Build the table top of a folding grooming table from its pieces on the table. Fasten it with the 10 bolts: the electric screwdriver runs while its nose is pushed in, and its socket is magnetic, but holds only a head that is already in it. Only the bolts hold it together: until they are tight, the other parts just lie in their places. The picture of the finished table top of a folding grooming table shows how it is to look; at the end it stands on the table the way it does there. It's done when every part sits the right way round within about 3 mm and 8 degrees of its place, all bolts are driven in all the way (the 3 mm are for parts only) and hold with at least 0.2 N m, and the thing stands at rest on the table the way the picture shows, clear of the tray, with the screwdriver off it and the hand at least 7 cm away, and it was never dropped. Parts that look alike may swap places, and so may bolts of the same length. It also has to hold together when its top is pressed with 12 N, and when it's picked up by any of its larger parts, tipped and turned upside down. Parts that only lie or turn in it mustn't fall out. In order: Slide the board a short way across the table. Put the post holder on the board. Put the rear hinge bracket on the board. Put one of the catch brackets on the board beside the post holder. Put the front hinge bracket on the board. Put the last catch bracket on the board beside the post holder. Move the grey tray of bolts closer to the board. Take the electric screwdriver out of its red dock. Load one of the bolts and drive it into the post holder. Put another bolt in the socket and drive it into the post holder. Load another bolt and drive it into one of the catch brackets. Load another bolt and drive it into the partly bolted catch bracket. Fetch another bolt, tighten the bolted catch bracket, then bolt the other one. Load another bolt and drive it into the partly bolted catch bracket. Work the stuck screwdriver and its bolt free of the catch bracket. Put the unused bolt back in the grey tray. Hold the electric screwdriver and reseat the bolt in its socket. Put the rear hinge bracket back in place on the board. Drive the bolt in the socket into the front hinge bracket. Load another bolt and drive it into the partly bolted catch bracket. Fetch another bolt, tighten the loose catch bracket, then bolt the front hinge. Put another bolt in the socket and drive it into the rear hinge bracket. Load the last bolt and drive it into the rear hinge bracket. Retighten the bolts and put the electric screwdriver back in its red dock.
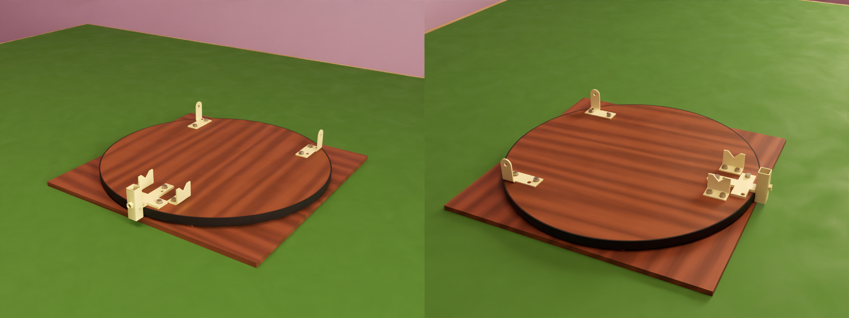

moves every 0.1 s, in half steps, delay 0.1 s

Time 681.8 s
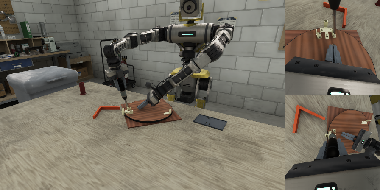C522 R468580475515597519584477550030e480521533 L490614482421561504506502600002e587534472

R495506496
R495508496
hold
R494506495500500500490
hold
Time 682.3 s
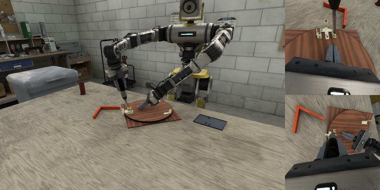C522 R469580475515597519584477550030e480522533 L490614482421562504506502600002e587534472

R494504495498500501490
R495504496498500501490
R494504495498500501490
R494506495500500500490
hold
